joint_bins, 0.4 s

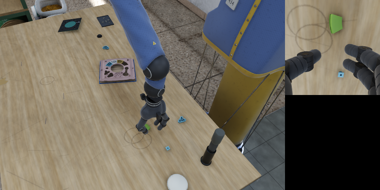R joints 106 2 -130 113 -48 1 12, 578 90 845, -1 0 -100, -100 -5 1, 41, tips 0 -33 177, 15 31 178, -15 31 178. Torso joints 748. Base. Camera 876 565 1696, -31 -59 -75, -89 45 1

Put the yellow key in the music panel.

114 143 137 129 112 116 93 26 128 141 124 128 118 125 128 118 125 124 128 128 128
